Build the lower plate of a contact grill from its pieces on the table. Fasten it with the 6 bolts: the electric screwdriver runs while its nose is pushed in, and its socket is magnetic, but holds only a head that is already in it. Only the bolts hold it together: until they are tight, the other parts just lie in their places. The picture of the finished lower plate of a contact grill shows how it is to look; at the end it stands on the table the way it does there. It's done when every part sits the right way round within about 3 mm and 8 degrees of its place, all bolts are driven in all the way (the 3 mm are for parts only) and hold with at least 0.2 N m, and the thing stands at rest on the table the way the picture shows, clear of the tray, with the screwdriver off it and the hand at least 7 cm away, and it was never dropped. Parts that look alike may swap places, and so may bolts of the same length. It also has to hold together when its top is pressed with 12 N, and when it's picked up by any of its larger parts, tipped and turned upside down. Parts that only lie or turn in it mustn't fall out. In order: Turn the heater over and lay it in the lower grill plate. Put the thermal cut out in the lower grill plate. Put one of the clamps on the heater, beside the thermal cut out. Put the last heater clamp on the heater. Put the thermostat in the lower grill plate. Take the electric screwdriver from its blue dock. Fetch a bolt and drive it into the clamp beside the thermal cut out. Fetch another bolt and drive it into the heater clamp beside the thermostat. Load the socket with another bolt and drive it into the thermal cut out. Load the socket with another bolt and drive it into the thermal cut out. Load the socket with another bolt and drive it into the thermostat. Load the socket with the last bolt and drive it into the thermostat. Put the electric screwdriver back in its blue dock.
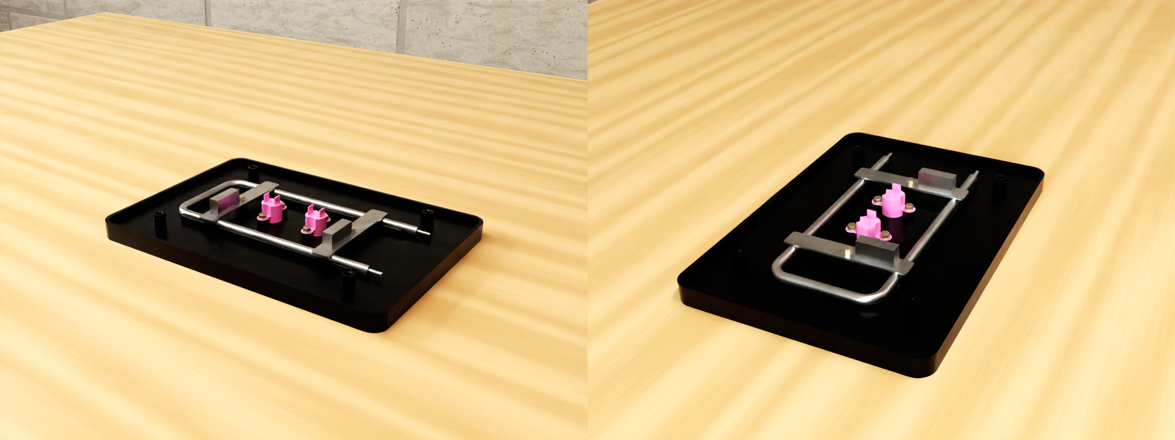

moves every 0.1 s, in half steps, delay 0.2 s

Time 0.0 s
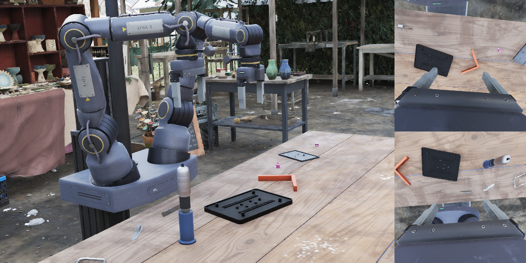C512 R488563626500600500441500419110e410507625 L539576679499600500559500581110e497507745

R498498501 L498498501
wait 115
R496502499500500500484 L500502502500500500460
R492506492500502500500 L502506507500498500460
R486512482500506500500 L506512516500494500460
R476520472500512500500 L512520528500488500500
R466530461500516500500 L518530537500484500460
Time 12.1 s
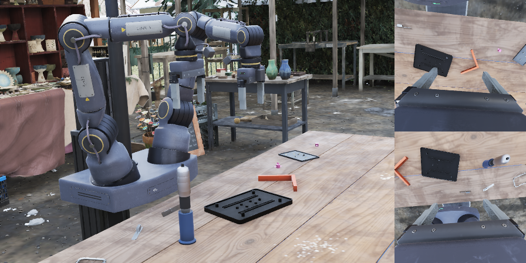C512 R488564625500600500440500420109e409507625 L540577680499600500558500581105e497507745

R459538449500520500500 L522542546500482500462
R452546437498522500500 L530550557500478498500
R448550434498524500500 L532554561500476498500
R447550432500526500500 L532554563500474500500
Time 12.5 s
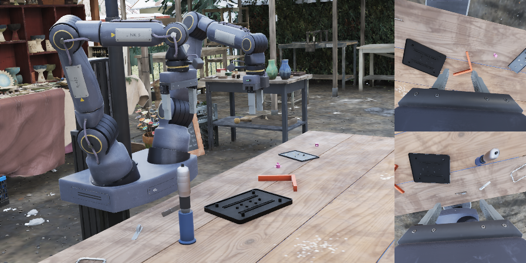C512 R480571615500600500430500429094e403507625 L545585689499600500548500588047e496507747

R445552429500526500500 L533556568500472500500
R445554431500526500500 L535556568500472498500
R446550433498524500500 L533554566500474498500
R445550431498526500500 L533556566500474500500
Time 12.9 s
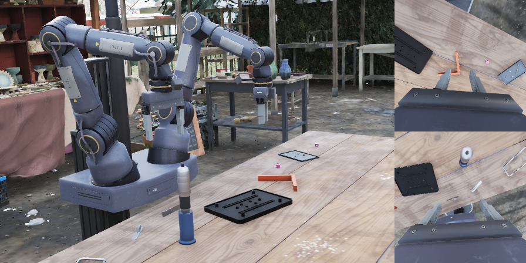C512 R467584599500600500416500445094e396507627 L553598704499600500527500596045e497508748

R445552431500526500500 L533556566500474500500
R446552433500524500500 L532556563500474498500
R446550433498524500500 L532554561500474498500
R443550431498526500500 L532554563500474500500
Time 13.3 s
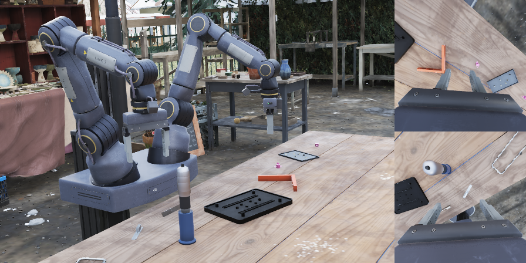C512 R457594585500600500409500460094e396508627 L560609716499600500510500599045e500509747

R443550431498526500500 L531552561500476500500
R446552433500526502500 L528546556500478498500
R448550434500526502500 L524536545500482498500
R447552432498526500500 L518528535500486498500
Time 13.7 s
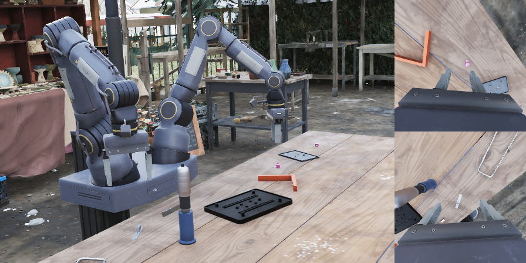C512 R444607569500600500402500480094e402508622 L568622730499600500490500599045e510513744

R448550434498524500500 L511518523500490498500
R448550434498524500500 L506510516500494500500
R449550432498526500500
R447550432498526500500
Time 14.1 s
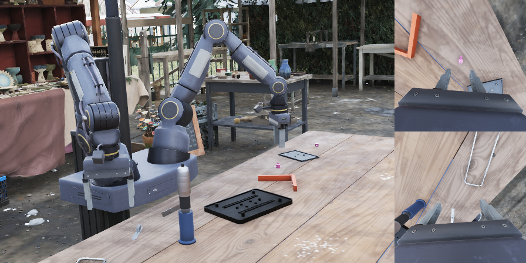C512 R433618554500600500400500499094e409512612 L572627736500600500482500598045e514515744

R448552434500524500500
R454550442500522500500
R462550452498518500500
R472546464498512500500
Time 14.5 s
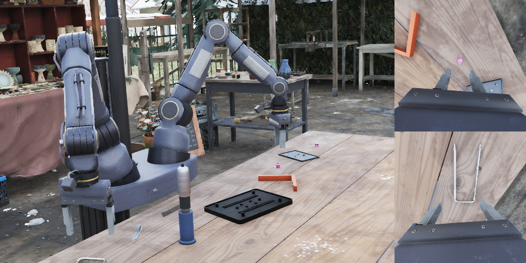C512 R422630540500600500401500517094e413520599 L572627736499600500482500598045e514515744

R482540479498508500500
R490532489
R495520497
R498510500500500500500
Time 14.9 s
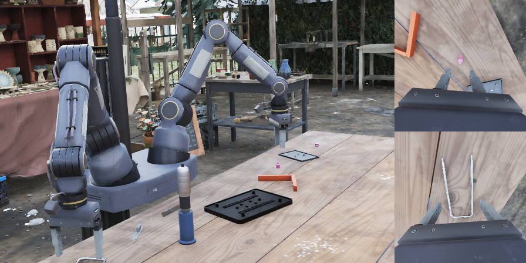C512 R418639535500600500403500524094e415526592 L572627736500600500482500598045e514515744

R500504502
R500502502
hold
hold
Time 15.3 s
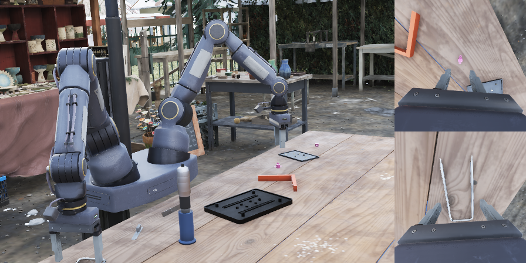C512 R418641534500600500403500524094e415527591 L572627736500600500482500598045e514515744

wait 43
R498500501
R498502501
R500504502
R500508502
R501510502
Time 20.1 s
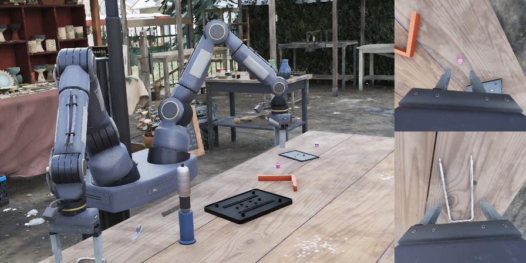C512 R417641534500600500403500524094e415527591 L572627736500600500482500598045e514515744

R501512502
R502514500
R500514500
R500514500
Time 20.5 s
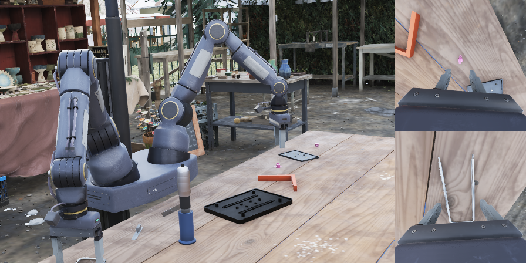C512 R418644535500600500403500524094e415529589 L572627736499600500482500598045e514515744

R500512502
R498510501
R498508501
hold
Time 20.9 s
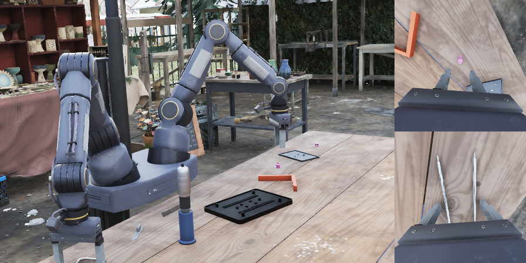C512 R418647535500600500403500523094e416530588 L572627736499600500482500598045e514515744

R500502502
R498502501500502502467
hold
R500498500500500500500
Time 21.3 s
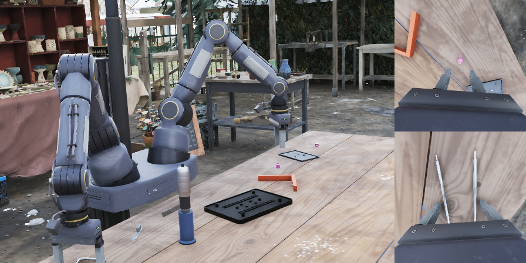C512 R418648535500600500403500524094e416531587 L572627736500600500482500598045e514515744

hold
hold
hold
hold
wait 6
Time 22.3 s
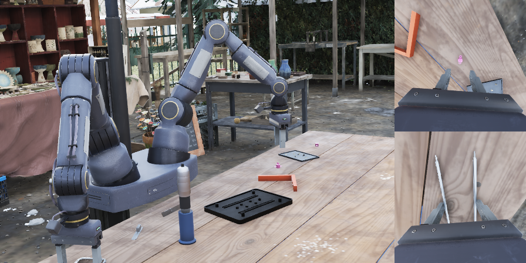C512 R418648534499600500403499524078e416531587 L572627736500600500482500598045e514515744

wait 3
R498496501
R498492501
R500484502
R500474502
R501462504500498500500
R502452509500496500500
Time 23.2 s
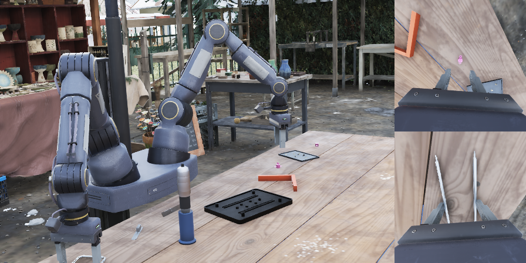C512 R418645534499600500403499524078e416530589 L572627736500600500482500598045e514515744

R505452520500492500500
R512460534500486500500
R521468550500476500500
R526478570500468500500
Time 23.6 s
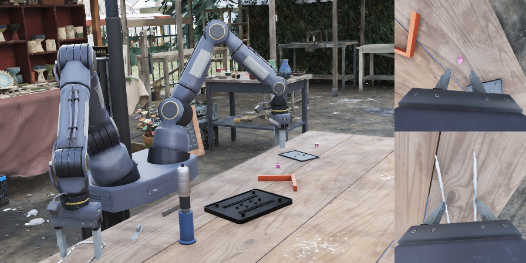C512 R419637537499600500402500520078e415525593 L572627736500600500482500598045e514515744

R529486583500462500500
R535492593500456500500
R537498593502456500500
R537498593502456500500
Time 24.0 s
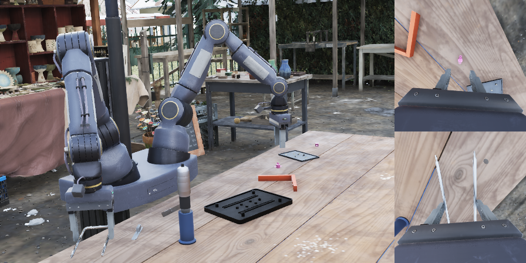C512 R426633555499600499401499490078e411515606 L572627736500600500482500598045e514515744

R537498593500456498500
R537498595500454498500
R537498595502454500500
R539498596502456500500
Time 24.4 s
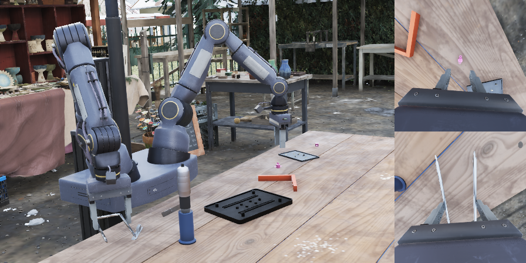C512 R434633573500600499408500461078e409512612 L572627736499600500482500598045e514515744

R538500591500456500500
R539500592500456500500
R542498588502456500500
R549498580502456499500
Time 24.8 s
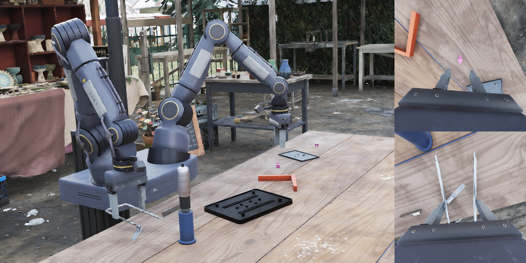C512 R443633593500600499426499432078e407509618 L572627736499600500482500598045e514515744

R560500568502456499500
R571500556500456498500
R581500546500454500500
R592498537500454500500
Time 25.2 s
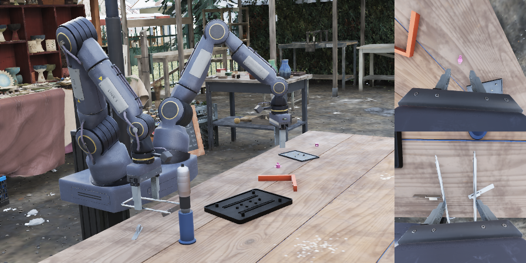C512 R455633609500600499452499412078e411509618 L572627736500600500482500598045e514515744

R593498531502456499500
R596500529502454499500
R594500529500456498500
R594498529500456498500
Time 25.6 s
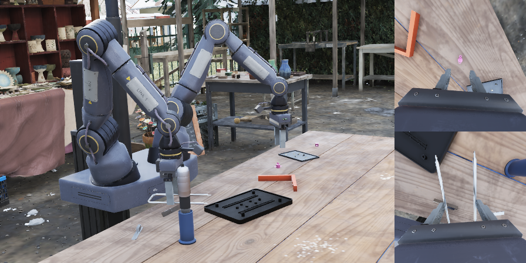C512 R475633617500600500485500401078e425511616 L572627736500600500482500598045e514515744

R596496529500456500500
R598496530500454500500
R596498529500456498500
R596498527500456498500
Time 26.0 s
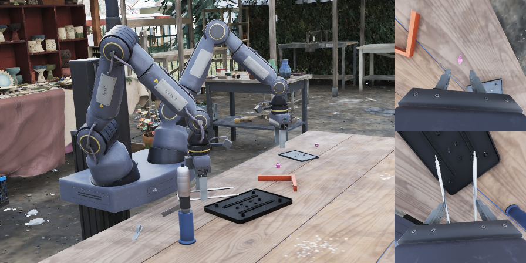C512 R498633624500600500523500403078e444518614 L572627736500600500482500598045e514515744

R591502524500458498500
R583506522500460498500
R568512518499468498500
R552518515499476498500
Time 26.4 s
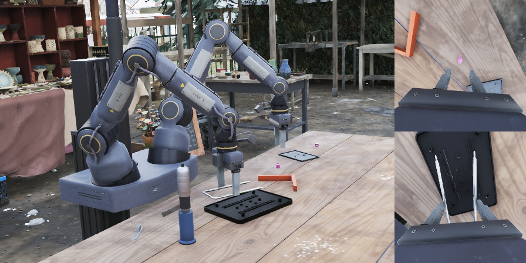C512 R518634629500600501552500415078e458527613 L572627736500600500482500598045e514515744

R534524512500484498500
R517526506500490500500
R504524501
R500518500
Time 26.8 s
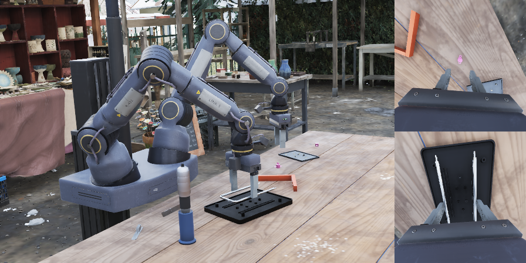C512 R526638632500600500563500422078e465532614 L572627736499600500482500598045e514515744

R498510500
R496504499
R496502499
hold
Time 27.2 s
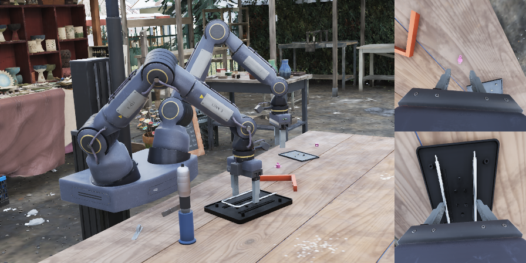C512 R527642632500600500563500423078e468534614 L572627736499600500482500598045e514515744

hold
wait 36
R497498497502500499500
R497500495503500497500
R497504495503500495500
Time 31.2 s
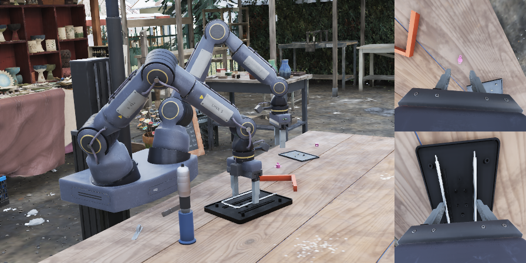C512 R527642632500600500563500423078e468534614 L572627736499600500482500598045e514515744

R497506495503500495500
R497506495503502497500
R497506495503502497500
R499506498502500499500
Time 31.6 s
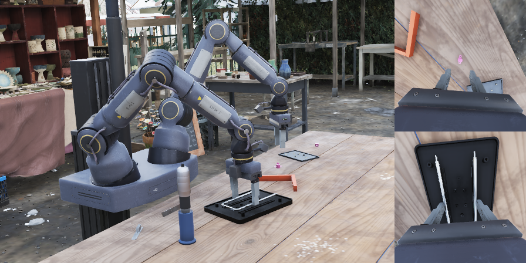C512 R527643631503600502563500423078e466535612 L572627736499600500482500598045e514515744

R498504500
hold
R498502501
hold
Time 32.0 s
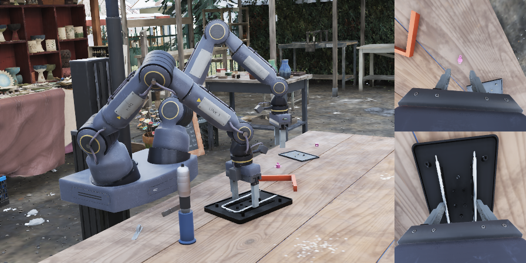C512 R526644630504600503563500422078e467535612 L572627736499600500482500598045e514515744

hold
R498500500
hold
hold
hold
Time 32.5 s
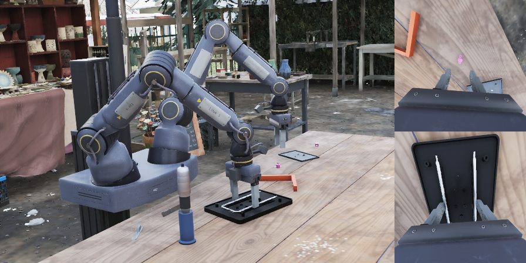C512 R526645630504600503563500422078e467535612 L572627736499600500482500598045e514515744

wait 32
L495498497498500500540
R498498500 L492496490493500502540
R498494500 L488492481488500507540
R498488500 L483488469481500512540
R498480500 L474484455471500516540
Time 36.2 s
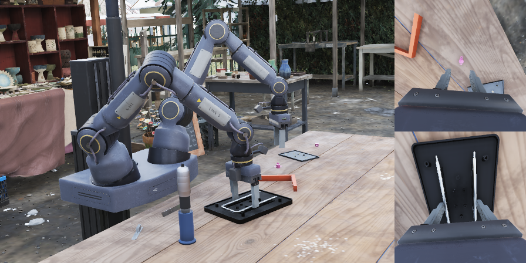C512 R527644630504600504563500422078e466535611 L571627734497600495481504598045e514515745

R498468501 L466480444464500520536
R498458501500502498500 L460476435457502525500
R499452504505506497500 L459472432455502526500
R502452511509514496500 L460470429453502526500
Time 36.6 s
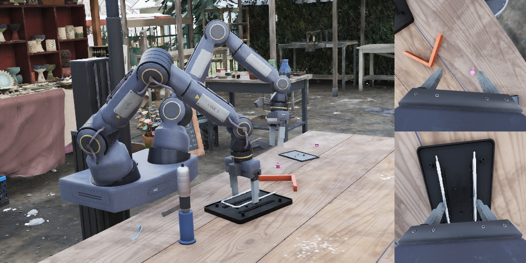C512 R526640630505600504563500422078e465533611 L565623724485596475480522596085e514516747

R503454515516522494500 L460468429453500526500
R504462519523530491500 L459468430455500526500
R504470526531538491500 L459468430454502528500
R505476530537542492500 L459466430452502528500
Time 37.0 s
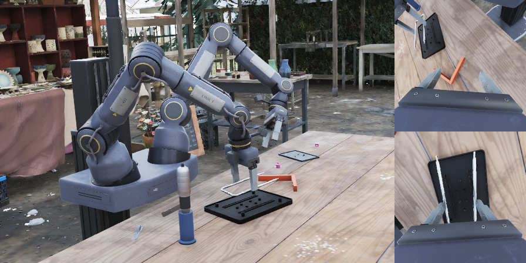C512 R528629634511598514550506414078e457528610 L556616708465574442473551582094e519519750

R508476533541546493500 L459464430450500527500
R506478534542546496500 L460466435453500526500
R506478534544544496500 L464466438455500526500
R507478532546542499500 L466466438457500525500
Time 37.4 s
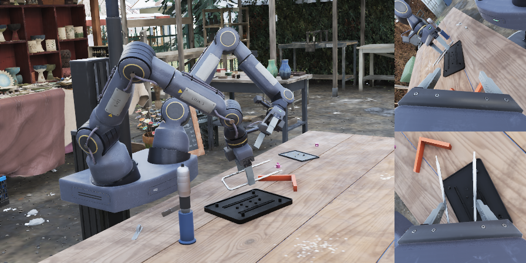C512 R529625640522592533524528407078e453528605 L548610695454545424462568563094e524523751

R508476533549542504500 L465468440460500521500
R507476532550538506500 L466474444467500517500
R507476532553536509500 L467480449476500515500
R505476530553534511500 L473486458486500509500
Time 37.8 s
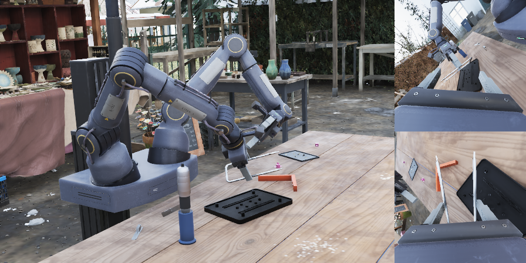C512 R532619648537575555491562422078e447533595 L540603680449509415449577539094e532531751

R505474532555532511500 L477492466491500504500
R505474530554528513500 L483496475
R505474530556524516500e490578446 L488498483
R505474532557522518500 L492500490
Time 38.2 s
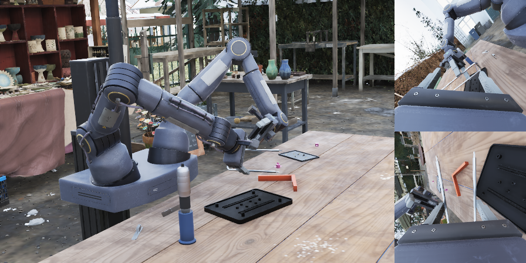C512 R533615653546555569472583452078e445541588 L536601673448500414445577533094e534533749

R505472530559520518500
R503472530557516518500 L498498500
R502474527555512518500 L498498500
R503478523551508519500
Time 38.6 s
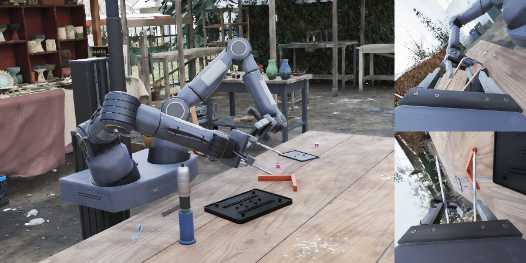C512 R535609660553527581454589500078e443562576 L535601671448500414445577533094e535533748

R502482519542504514500
R501484515531502509500
R500490508519500507500
R499494506509500504500
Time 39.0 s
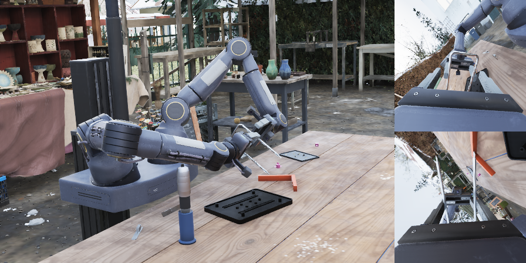C512 R536605664554506584446579530078e443577573 L535601671448500414445577533094e535533748

R497496503504500501500
R498498501
hold
hold
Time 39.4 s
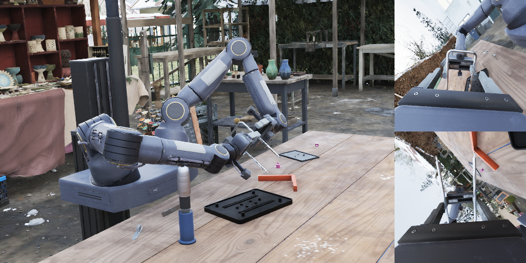C512 R536604665554503584444576533078e443579572 L535601671448500414445577533094e535533748

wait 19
L496498499
L495498497
L493498494
L492500492
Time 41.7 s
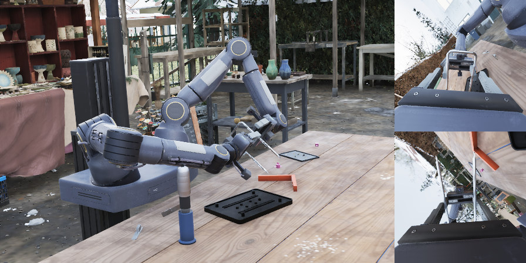C512 R536605665554503584444576533078e443579572 L535601671448500414445577533094e535533748

L490500489498500500500
L491498487
L491498487
L490498489
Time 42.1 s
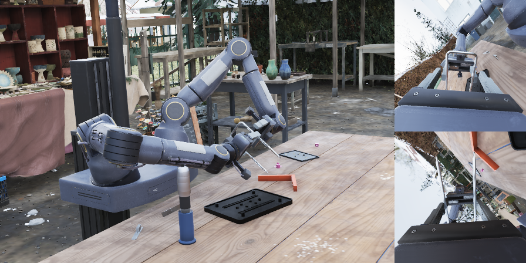C512 R536605665554503584444576533078e443579572 L533601669448499414445577532094e535533748

L492500492
L493500494
hold
L497498497
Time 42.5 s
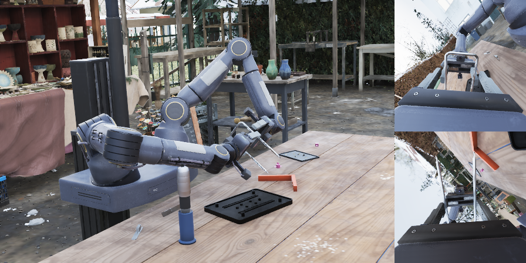C512 R536605665554503584444576533078e443579572 L532601667448499414445577532094e535534747

L498498500500500500460
L498498500500500500460
L498498500500500500460
L498498500
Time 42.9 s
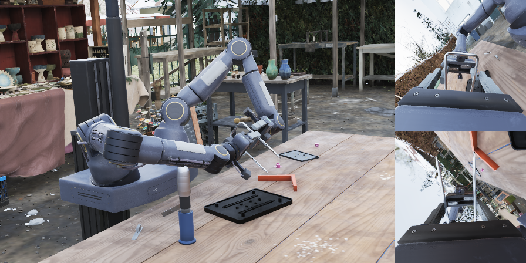C512 R536605665554503584444576533078e443579572 L532601666448499414445577532094e535534747

L498500501500500500460
L498498501500500500490
L498498501500500500490
L498498500500500500490
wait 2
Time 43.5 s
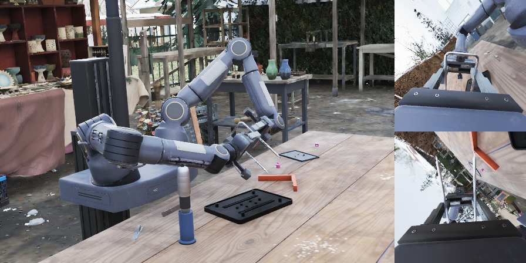C512 R536605665554503584444576533078e443579572 L532601666448499414445577532078e535534747

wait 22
R498498501500500500514
hold
hold
hold
hold
L498498501
R497500497 L499498504
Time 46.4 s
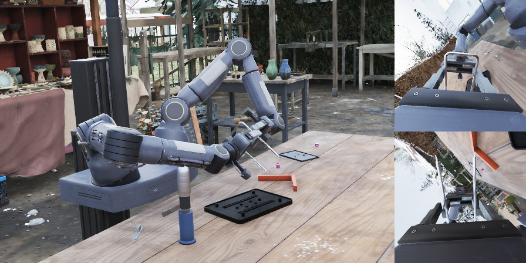C512 R536605665554503584444576533092e443579572 L532601666448499414445577532078e535534747

R493500494 L501498506
R489498487 L502500507502500499500
R484498480 L504502507504500499500
R475502467495500503500 L503508503511500498500
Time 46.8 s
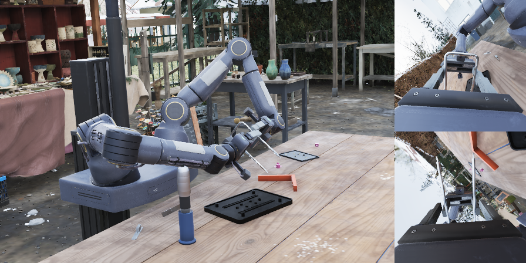C512 R536605664554503584444576533092e443579572 L532601667448499414445577533078e535534747

R463504458490500506500 L501514494519500496500
R452506451483500510500 L495520480531500493500
R441510445476500515500 L488530464542498490500
R431510438471500518500 L483536451550496487500
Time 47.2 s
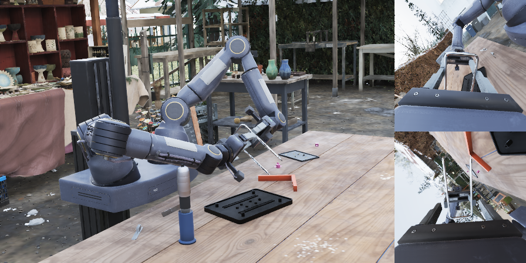C512 R530605656554509584442576530092e436573571 L533604666448510415447574541078e534532746

R425510435469500519500 L484538447555494486500
R424512432466498523500 L484538447555492486500
R424514432463498524500 L486540449553490486500
R422516432462498522500 L486540449553488484500
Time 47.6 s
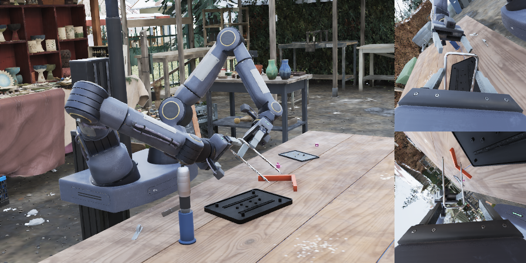C512 R515608643552534579432572514092e422550576 L530612656453545424451558565078e527524738

R420516431462500522500 L486538447554486482500
R420514431463500524500 L486536447554486482500
R422512432463498524500 L487534450552484482500
R424512432463498524500 L487534450550484479500
